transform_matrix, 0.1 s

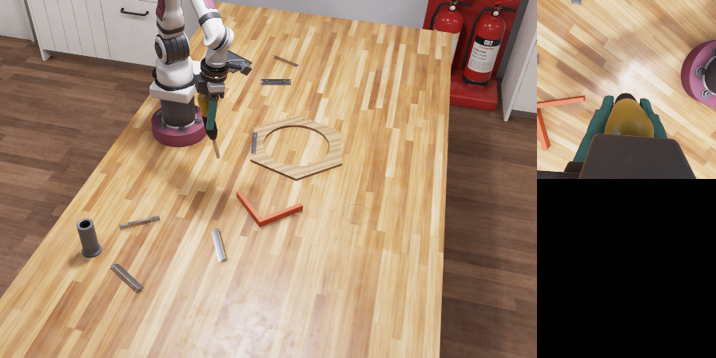R 165 -192 206, -15 0 -99, -52 85 8, 31. Camera 603 -1361 1107, -17 73 -66, 97 25 2
matrix: -0.838 -0.524 -0.152 0.165 -0.530 0.848 0.003 -0.192 0.127 0.083 -0.988 0.206; gripper: 0.031

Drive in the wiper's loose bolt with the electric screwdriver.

matrix: -0.887 -0.422 -0.189 0.188 -0.431 0.902 0.007 -0.143 0.168 0.088 -0.982 0.203; gripper: 0.000
